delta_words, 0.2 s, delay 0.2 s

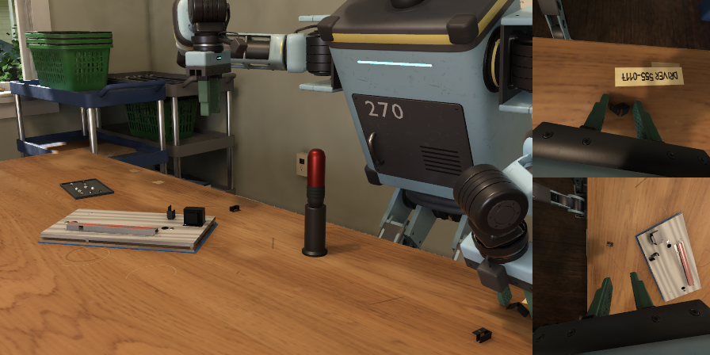R -120 175 1214, 1 100 0, -41 0 -91, 30. L 368 393 754, 42 85 31, 57 2 -82, 40. Base. Camera 409, 0 26 97, 100 0 0

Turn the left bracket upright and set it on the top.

R right 0 L close 40 B500500500
